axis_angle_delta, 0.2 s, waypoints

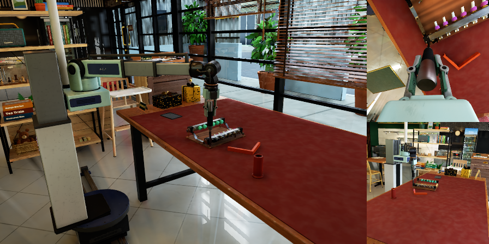R 519 -614 192, 1 12 -99, 96 -28 -2, 29. Base. Camera -263 -1731 593, 46 83 -31, 87 -50 -4

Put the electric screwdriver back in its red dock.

position: -0.2 0.4 3.3; rotation: -0.07 -0.14 0.99 4.8; gripper: 0.0
